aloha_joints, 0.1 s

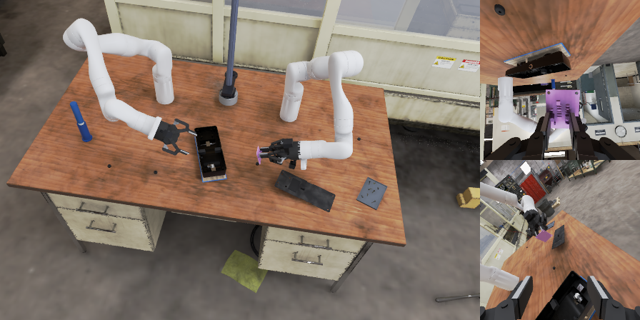R joints -35 55 -55 95 -32 47 69, 544 -78 1008, -1 91 -42, 76 -26 -59, 72. L joints -24 48 -1 99 -60 86 -25, 501 231 965, -1 -95 -32, 99 -4 9, 25. Camera 1488 198 2151, -62 -4 -79, -14 99 5
[-0.425, 0.840, -0.021, 1.720, -1.039, 1.506, -0.435, 0.30, -0.605, 0.953, -0.968, 1.657, -0.566, 0.815, 1.209, 0.85]

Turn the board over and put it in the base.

[-0.381, 0.890, -0.083, 1.712, -1.148, 1.502, -0.465, 0.26, -0.590, 1.058, -0.971, 1.662, -0.689, 0.796, 1.114, 0.85]
